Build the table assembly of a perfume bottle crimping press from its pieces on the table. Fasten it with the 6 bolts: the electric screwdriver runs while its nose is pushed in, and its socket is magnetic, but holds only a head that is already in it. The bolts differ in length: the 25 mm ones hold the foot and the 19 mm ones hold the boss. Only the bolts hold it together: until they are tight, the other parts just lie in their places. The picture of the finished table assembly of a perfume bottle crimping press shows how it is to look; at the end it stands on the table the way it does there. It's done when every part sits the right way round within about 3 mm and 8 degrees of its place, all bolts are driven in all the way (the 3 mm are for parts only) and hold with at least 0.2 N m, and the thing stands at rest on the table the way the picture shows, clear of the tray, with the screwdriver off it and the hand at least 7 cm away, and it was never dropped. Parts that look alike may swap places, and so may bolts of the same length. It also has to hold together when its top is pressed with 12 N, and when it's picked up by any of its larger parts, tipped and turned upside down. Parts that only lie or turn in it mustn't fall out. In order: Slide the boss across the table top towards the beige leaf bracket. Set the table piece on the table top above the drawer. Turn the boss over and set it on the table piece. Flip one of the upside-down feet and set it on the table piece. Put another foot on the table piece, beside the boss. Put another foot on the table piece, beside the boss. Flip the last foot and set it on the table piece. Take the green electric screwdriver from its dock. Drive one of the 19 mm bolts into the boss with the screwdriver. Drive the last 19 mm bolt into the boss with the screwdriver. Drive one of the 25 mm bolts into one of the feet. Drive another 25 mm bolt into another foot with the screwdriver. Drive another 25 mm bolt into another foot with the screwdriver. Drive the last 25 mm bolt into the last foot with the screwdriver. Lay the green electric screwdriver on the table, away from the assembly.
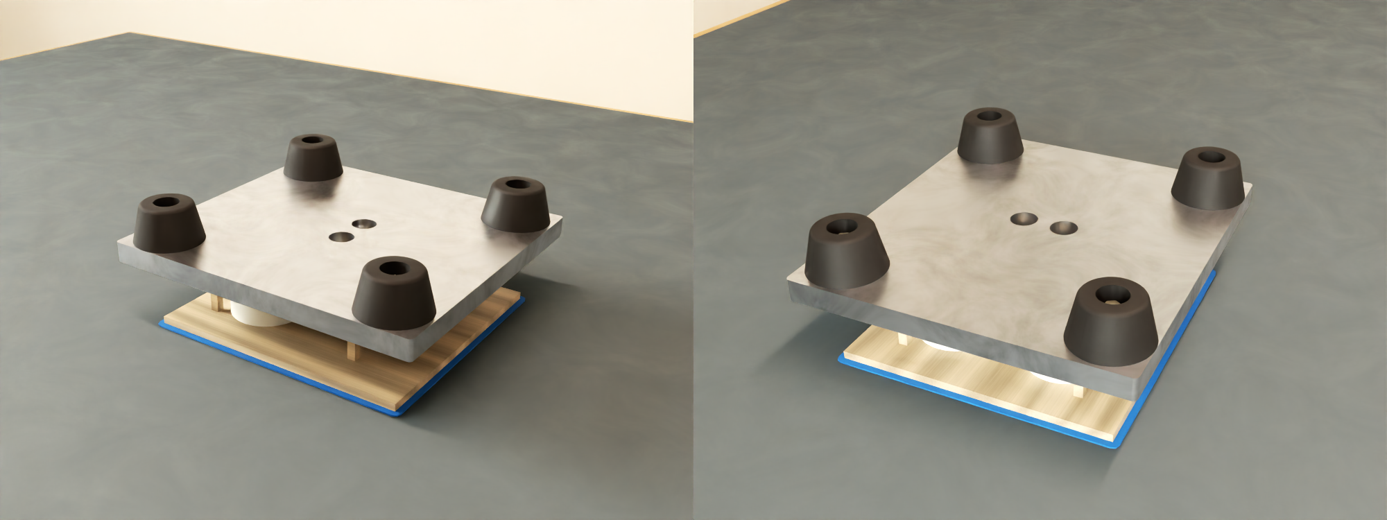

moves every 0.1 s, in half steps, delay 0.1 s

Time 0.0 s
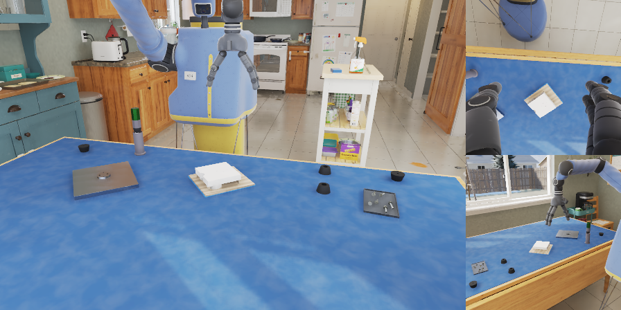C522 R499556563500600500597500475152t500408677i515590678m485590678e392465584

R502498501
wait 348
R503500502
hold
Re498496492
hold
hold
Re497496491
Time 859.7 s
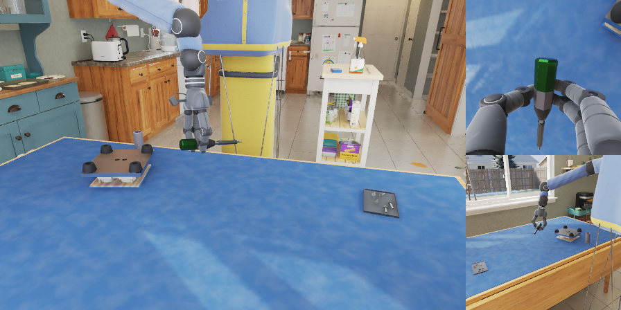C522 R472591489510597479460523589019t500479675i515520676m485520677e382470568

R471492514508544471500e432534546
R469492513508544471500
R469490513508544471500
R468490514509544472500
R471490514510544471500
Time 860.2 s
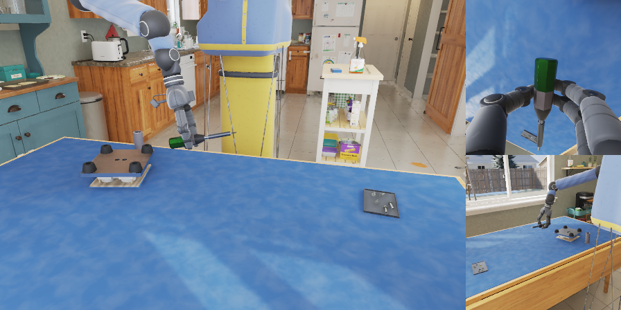C522 R464589492526594478506521598019t500479675i515520676m485520677e364479581

R470490511512544472500
R469490513512544472500
R472488512512544472500
R468490514514542473500e454532556
R470490516515542471500
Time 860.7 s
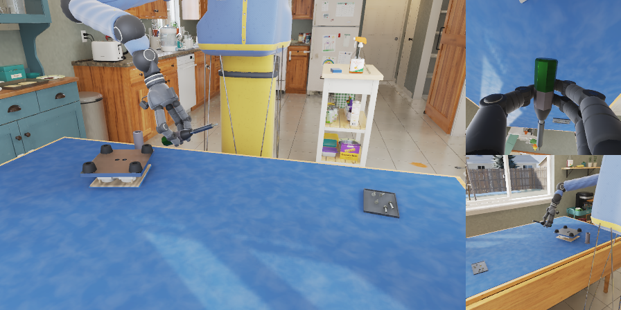C522 R455587495541588475548502587019t500479675i515520676m485520677e351488596

R470490516515542471500
R470492516515542471500
R469490513516542470500
R469490513516540470500e465528561
R469490513516540470500
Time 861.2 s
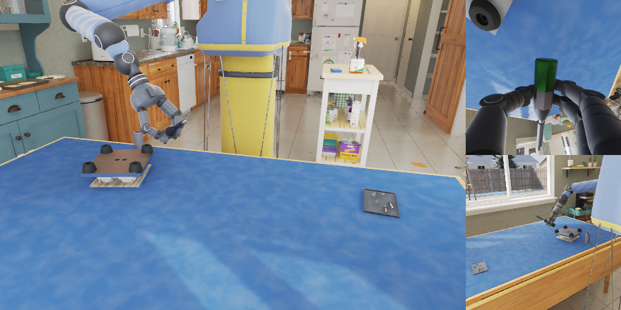C522 R447585499553579469575474560019t500479675i515520676m485520676e340497613

R470490516519540469500
R468490514519540469500
R468488514519540469500
R468490514519538469500t500525488
R470490516518536466500
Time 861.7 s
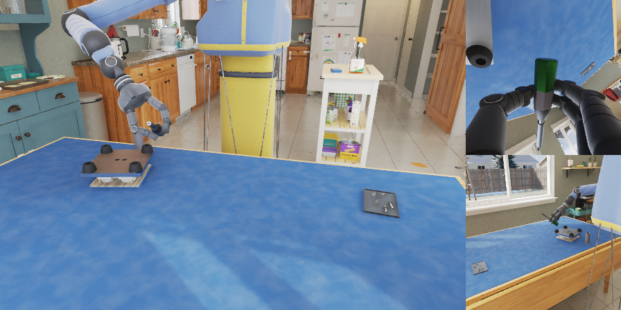C522 R438583502561569462579443523019t500479675i515520676m485520676e333504629

R470494516518536466500
R469494517520538468500
R468492514521536466500e485520560
R468490514519534465500
R470488516519534465500
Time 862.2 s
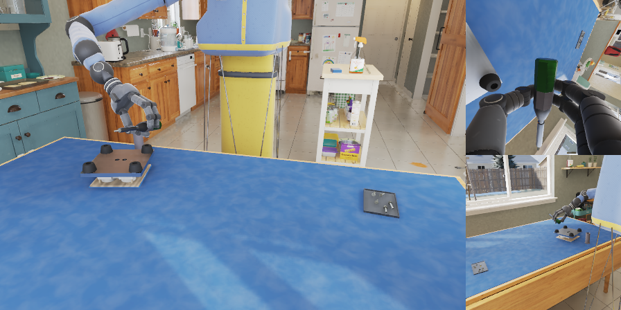C522 R429581505566557452558420485018t500479675i515520676m485520676e329510645

R469490517519534465500
R469488517519534465500
R467490516521532463500
R467490516519532462500
R467492516520532460500
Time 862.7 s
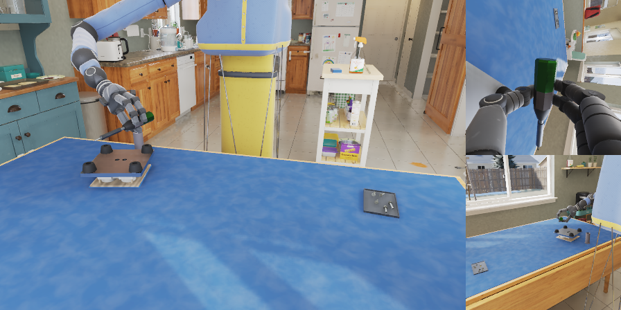C522 R420579509567545441520413455018t500479675i515519676m485520676e327516662

R469490517520530460500e495514553
R469490517518528459500
R468490519518528459500
R468490519518528459500
R467490516517526458500
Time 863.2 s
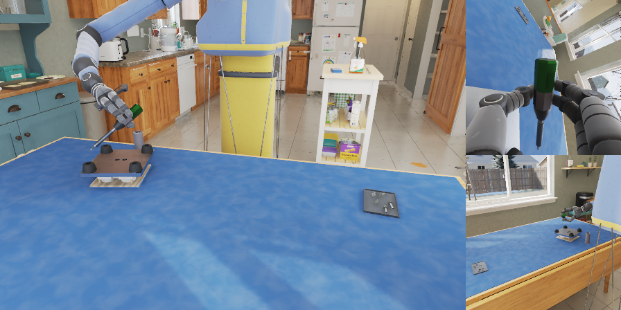C522 R410577513565533431474425440018t500479675i515519676m485519676e326520676

R466492518518526456500
R466490518518524456500
R466488518516524455500i500481493
R466488518515522454500e508516545
R466490518515522454500
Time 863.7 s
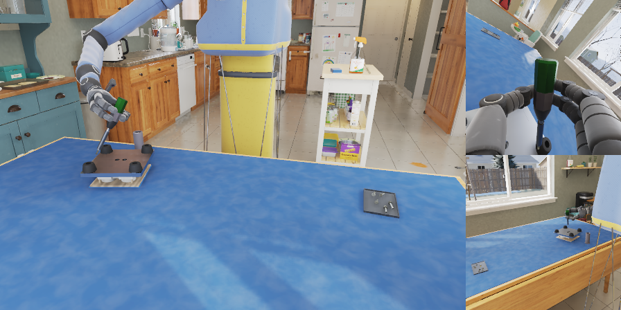C522 R400574518559519422434455439018t500479675i515519676m485519676e327524689

R463490518513520453500
R465490519513518453500
R464490517512518455500
R472496512510516461500
R485514507504510476500e514522515
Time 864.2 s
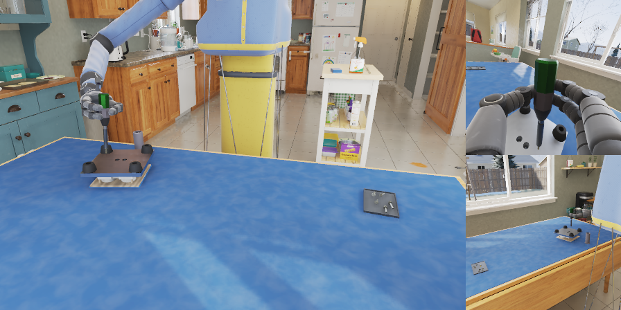C522 R390573521551507414414495449018t500479675i515519676m485520676e331529700

R496522502501504491500
R500514500
hold
hold
hold
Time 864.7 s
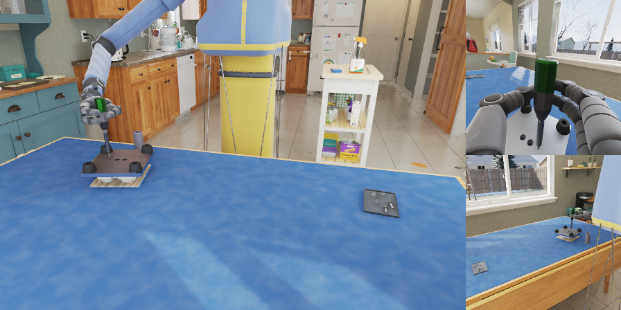C522 R389576522550505413413499450018t500479675i515519676m485520676e332531700

R503496502
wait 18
Rm500479491
hold
hold
hold
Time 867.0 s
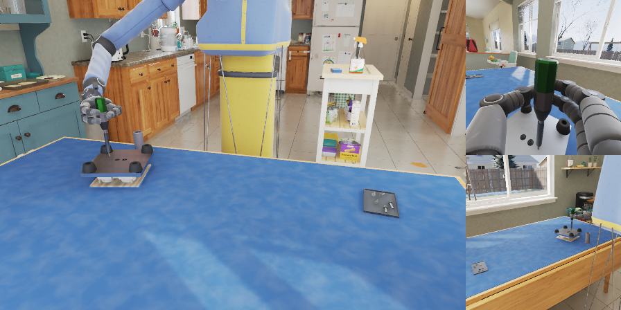C522 R389576522550505413413498450018t500479675i515519676m485519676e332531700

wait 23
R506498502
R510498500
R513498499
R513496499
R513498499
R513498499
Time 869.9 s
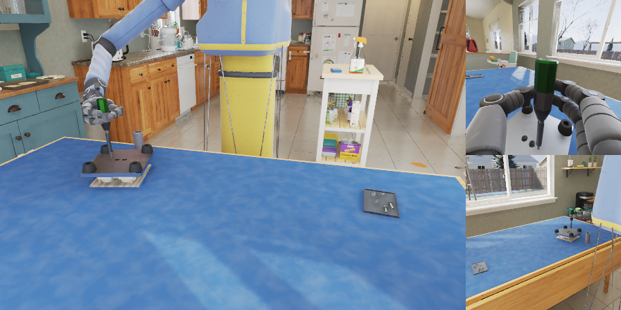C522 R391576521550505413413498450018t500479675i515519676m485519676e333532700

R513498499
R513498499
R513498499
R511498498
R510498500
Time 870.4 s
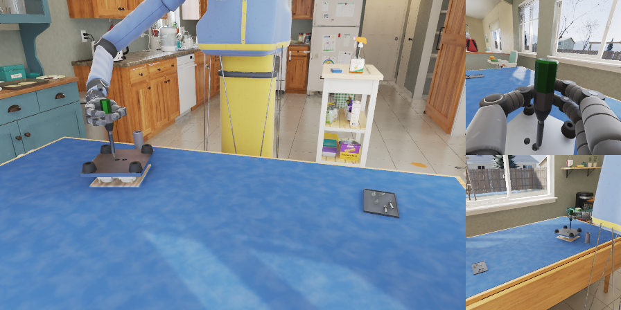C522 R394577520550505413413498450018t500479675i515519676m485519676e334534699

R512498501
R512500501
R507502500
R504504501
R503506502
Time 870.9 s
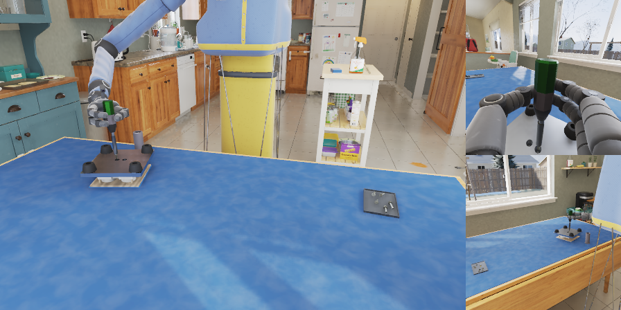C522 R396578520550505413413498450018t500479675i515519676m485519676e335535698

R503506502
R502504501
hold
R502498501
hold
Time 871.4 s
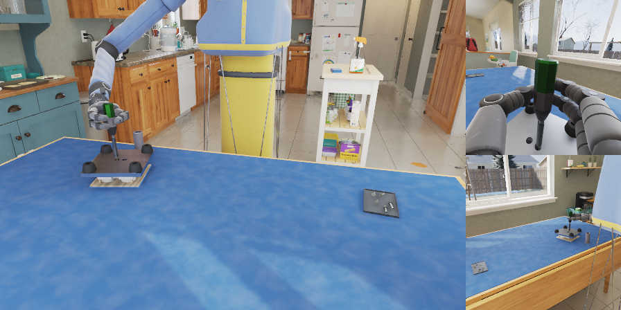C522 R396581520550505413413498450018t500479675i515519676m485519676e336536698

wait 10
R503498502
R503500502
R504502501
R504502501
R502502501
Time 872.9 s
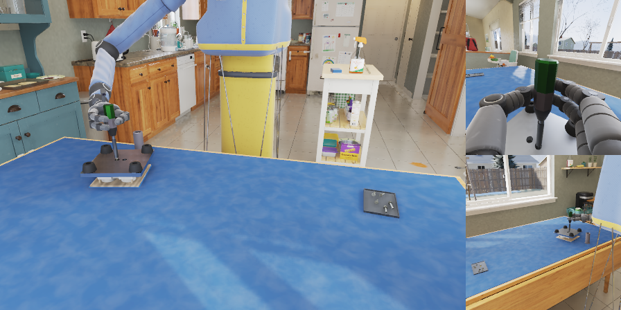C522 R396582520550505413413498450018t500479675i515519676m485519676e336537698

R501502503
R502504501
R503504502
R503504502
R503504502
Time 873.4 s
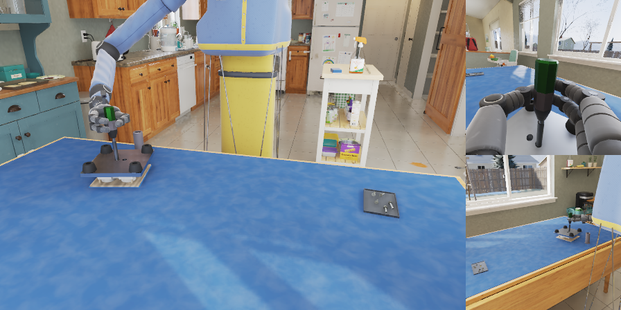C522 R396584520550505413413498450018t500479675i515519676m485519676e337538698

R503504502
R503502502
R503500499
R503500499
R504502501
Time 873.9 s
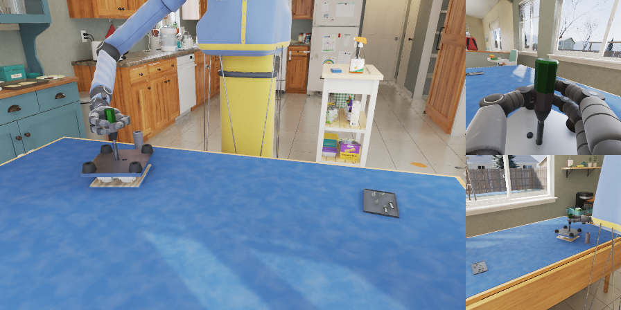C522 R396585520550505413413498450018t500479675i515519676m485519676e337539698

R503504502
R502496501
hold
hold
R503496502
hold
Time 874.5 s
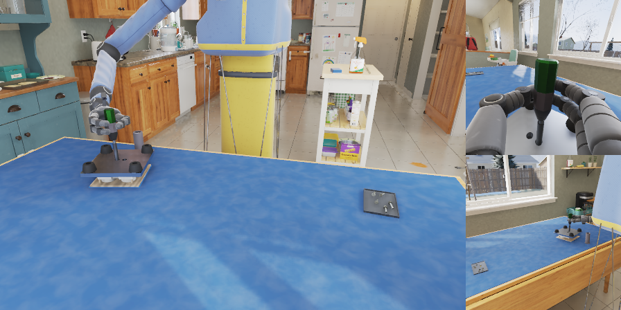C522 R396585520550505413413499450018t500479675i515519676m485519676e337539698

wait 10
R503500502
R503502502
R502504501
R501506503
hold
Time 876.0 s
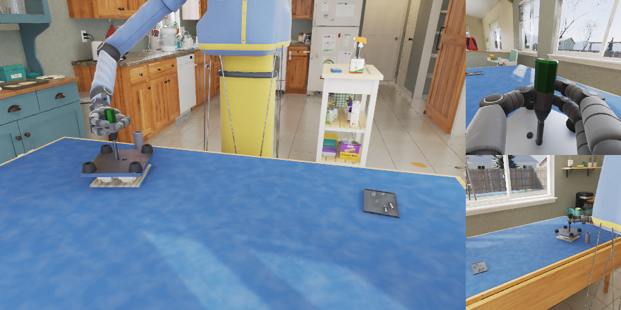C522 R396586520550505413413498450018t500479675i515519676m485519676e338539697

R501504503
R502504501
hold
R502504504
R502504504t500524489i500481493
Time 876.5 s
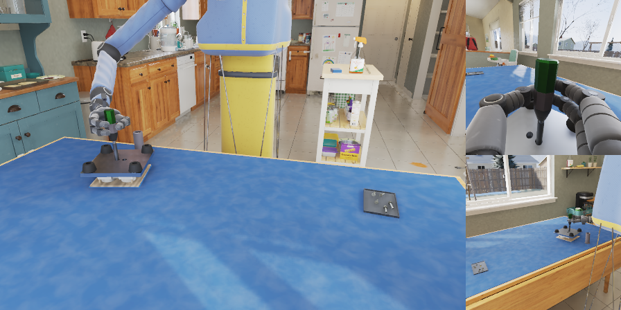C522 R396586520550505413413498450018t500480675i515520676m485519676e338539697

hold
hold
R502504504
hold
hold
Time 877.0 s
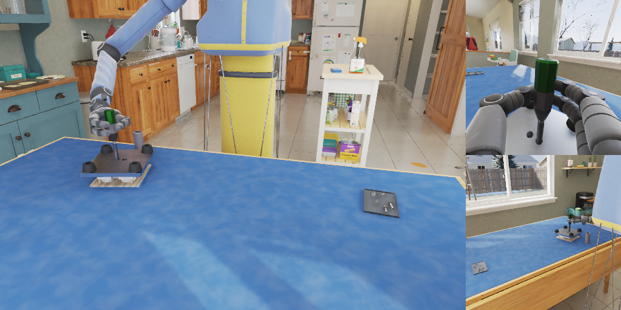C522 R396586520550505413413498450018t500480675i515519676m485519676e338539697

hold
hold
hold
hold
hold
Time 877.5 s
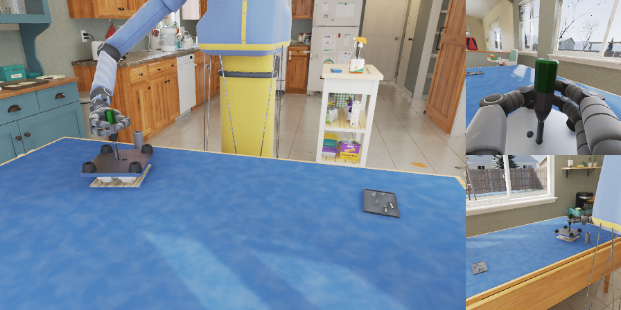C522 R396586520550505413413498450018t500480675i515519676m485519676e338539697

hold
hold
hold
R502504501
hold
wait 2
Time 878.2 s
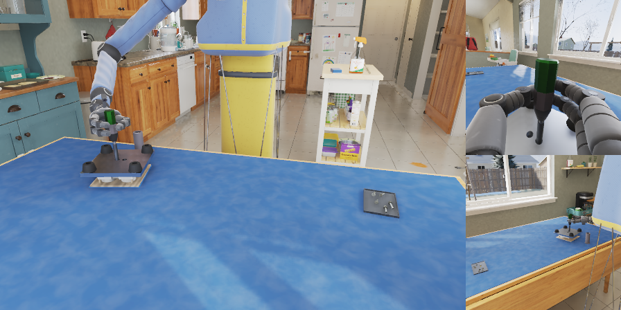C522 R396586520550505413413498450018t500480675i515520676m485519676e338540697

R501504503
hold
R502504504
R502504504
hold
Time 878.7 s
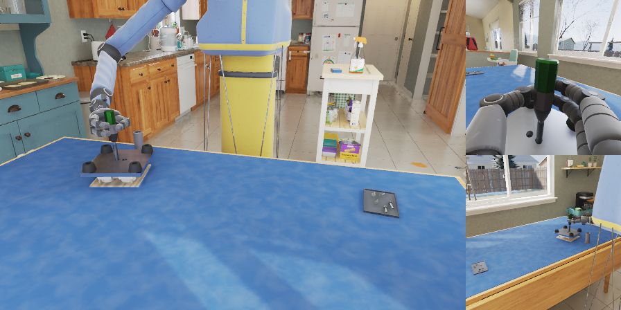C522 R396587520550505413413498450018t500480675i515519676m485519676e338540697

R501504503
hold
hold
R503504502
hold
